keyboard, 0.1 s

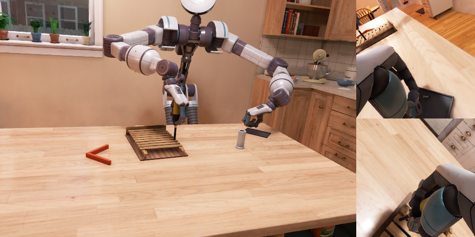R 21 398 1301, -11 99 6, 58 11 -81, 21, tips 21 39 152, 33 79 154, 9 81 154. L 473 507 1611, -13 98 14, 97 10 21, 0, tips 24 -50 133, 28 -65 136, 9 -55 87. Base. Camera 539, 2 29 96, 100 -8 0

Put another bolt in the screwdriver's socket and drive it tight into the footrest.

R> x15
